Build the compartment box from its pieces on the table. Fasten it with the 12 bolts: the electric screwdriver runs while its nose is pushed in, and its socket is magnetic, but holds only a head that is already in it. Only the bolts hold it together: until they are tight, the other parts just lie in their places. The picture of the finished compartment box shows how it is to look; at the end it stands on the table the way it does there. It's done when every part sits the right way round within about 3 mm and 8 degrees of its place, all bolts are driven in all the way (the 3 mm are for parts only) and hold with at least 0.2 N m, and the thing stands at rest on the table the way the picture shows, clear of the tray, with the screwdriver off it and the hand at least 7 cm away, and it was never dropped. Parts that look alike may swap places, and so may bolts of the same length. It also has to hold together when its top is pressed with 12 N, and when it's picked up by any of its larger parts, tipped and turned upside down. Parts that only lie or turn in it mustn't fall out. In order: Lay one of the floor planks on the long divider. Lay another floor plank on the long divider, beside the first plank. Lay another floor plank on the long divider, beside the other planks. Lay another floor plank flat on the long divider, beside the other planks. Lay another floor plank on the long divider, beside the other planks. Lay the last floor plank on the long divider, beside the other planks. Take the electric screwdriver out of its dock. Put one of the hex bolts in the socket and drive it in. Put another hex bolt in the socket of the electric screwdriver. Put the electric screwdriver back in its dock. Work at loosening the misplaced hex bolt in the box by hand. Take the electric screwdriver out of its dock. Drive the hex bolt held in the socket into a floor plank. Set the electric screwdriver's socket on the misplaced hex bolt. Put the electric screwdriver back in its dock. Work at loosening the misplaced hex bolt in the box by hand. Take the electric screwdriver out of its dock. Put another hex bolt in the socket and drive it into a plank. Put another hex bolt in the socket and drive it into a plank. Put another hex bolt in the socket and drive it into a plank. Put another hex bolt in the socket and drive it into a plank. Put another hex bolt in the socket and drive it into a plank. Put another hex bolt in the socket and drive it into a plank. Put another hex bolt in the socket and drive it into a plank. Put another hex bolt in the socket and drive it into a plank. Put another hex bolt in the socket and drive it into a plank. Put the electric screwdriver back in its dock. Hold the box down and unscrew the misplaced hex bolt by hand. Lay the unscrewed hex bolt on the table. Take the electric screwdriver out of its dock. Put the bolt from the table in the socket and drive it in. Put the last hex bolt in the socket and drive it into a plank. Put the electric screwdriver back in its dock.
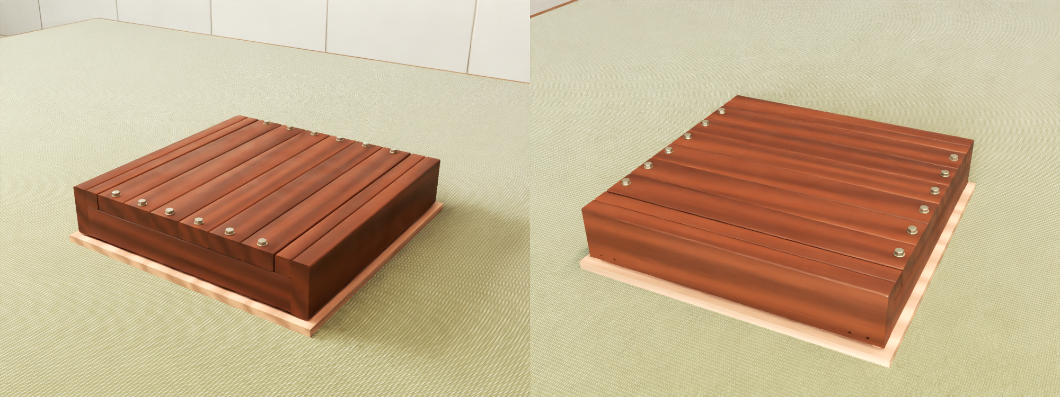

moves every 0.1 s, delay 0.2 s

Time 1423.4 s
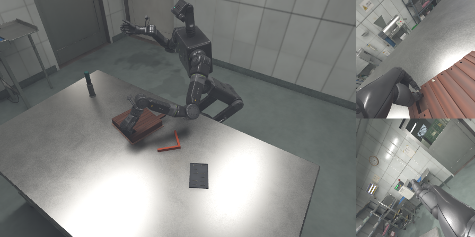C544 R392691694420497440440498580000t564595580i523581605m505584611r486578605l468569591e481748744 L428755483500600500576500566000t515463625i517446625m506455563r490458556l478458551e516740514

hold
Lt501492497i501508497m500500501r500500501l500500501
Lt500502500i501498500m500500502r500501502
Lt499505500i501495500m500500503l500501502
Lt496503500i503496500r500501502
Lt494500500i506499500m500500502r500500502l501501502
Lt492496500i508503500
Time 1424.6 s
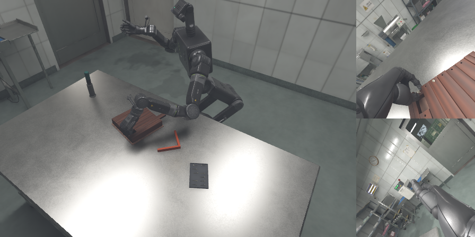C544 R392692695420497440440498580000t564595580i523581605m505584611r486578605l468569591e481748744 L428755483500600500575500566000t508464625i526445626m506455567r490458560l478459554e516740514

hold
Lt508493498i498506497r500500501
Ll500500501
Lt506490496i498508496m500500501
hold
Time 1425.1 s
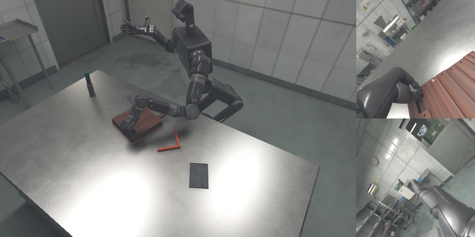C544 R392692695420497440440498580000t564595580i523581605m505584611r486578605l468569591e481748744 L428755483500600500576500565000t512462626i521448626m506456568r490458561l478459555e516740514

L501497499t502492497
Lt502491497
Li500506498
Lt498503500i498494501
Lt498506500i498492501
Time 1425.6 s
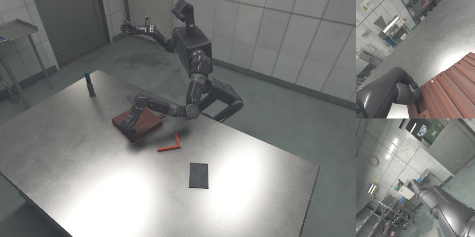C544 R392692695420497440440498580000t564595580i523581605m505584611r486578605l468569591e481748744 L427755483500600500576500565000t518459624i518451624m506456569r490458562l478459556e516740514

Lt499508500i498491501
Lt497506500i500494501
Lt494502500i505498500
Lt490497500i508502500
Lt490495500i508505500
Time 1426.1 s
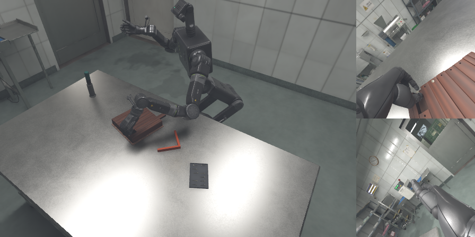C544 R392691694420497440440498580000t564595580i523581605m505584611r486578605l468569591e481748744 L428755482500600500576500566003t516467625i516442625m506455570r490458562l478459556e516740514

Lt495494500i504506500
Lt503492499i499508498
Lt507490498i495512496
Lt509489498i495513496
Lt509494499i497505499
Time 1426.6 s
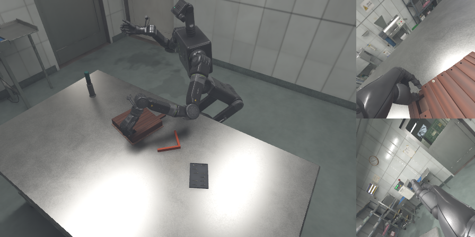C544 R392691694420497440440498580000t564595580i523581605m505584611r486578605l468569591e481748744 L428755482500600500575500566000t507462625i525445626m506455569r490458562l478459556e516740514

Lt509493499
Lt508492498i498504498
Lt505491497
Lt503491496i499503498
Li499504498
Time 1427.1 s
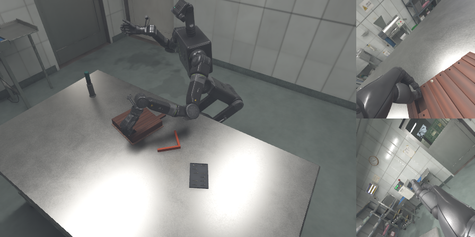C544 R392692695420497440440498580000t564595580i523581605m505584611r486578605l468569591e482748744 L428755483500600500576500565000t516461626i520453624m506455569r490458562l478459556e516740514

Lt502491496
hold
hold
Lt500504501i498492502
Lt500507501i497489502
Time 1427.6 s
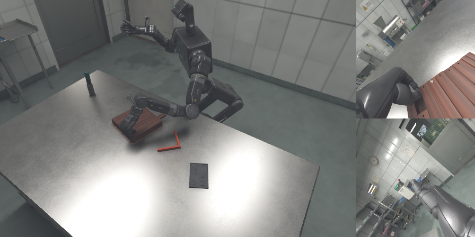C544 R392692695420497440440498580000t564595580i523581605m505584611r486578605l468569591e481748744 L427755483500600500576500565000t517460624i518453624m506455569r490458562l478459556e516740514

Lt499507500
Lt495504500i502496500
Lt491499500i507500500
Lt490496500i509503500
Lt494494500i507505500
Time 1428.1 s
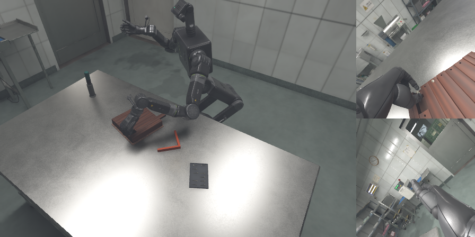C544 R392691694420497440440498580000t564595580i523581605m505584611r486578605l468569591e481748744 L428755482500600500576500566003t515467625i516442625m506455570r490458562l478459556e516740514

Lt500493499i501507499
Lt506491499i496511497
Lt508489498i494514496
Lt510493499i496508498
hold
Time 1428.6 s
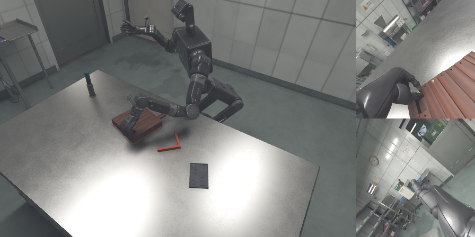C544 R392691694420497440440498580000t564595580i523581605m505584611r486578605l468569591e481748744 L428755482500600500575500566000t508461625i523448625m506455569r490458562l478459556e516740514

Lt509492498
Lt505491497i499503498
Li498503498
Lt502491496i498504497
hold
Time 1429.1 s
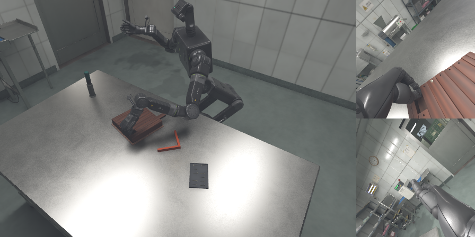C544 R392692695420497440440498580000t564595580i523581605m505584611r486578605l468569591e481748744 L428755483500600500576500565000t517461625i520453624m506455569r490458562l478459556e516740514

Lt503491496
hold
Lt500503500i498493502
Lt500506500i498490502
Lt500507501i498490502
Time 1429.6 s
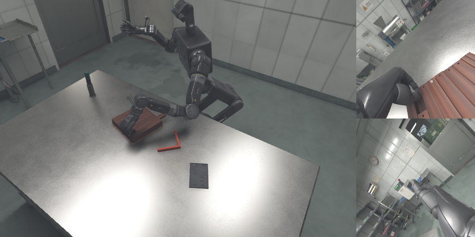C544 R392692695420497440440498580000t564595580i523581605m505584611r486578605l468569591e481748744 L427755483500600500576500565000t517460624i518453623m506455569r490458562l478459556e516740514

Lt497505500i501494500
Lt493501500i505499500
Lt490497500i508502500
Lt491495500i508505500
Lt497494500i504506500
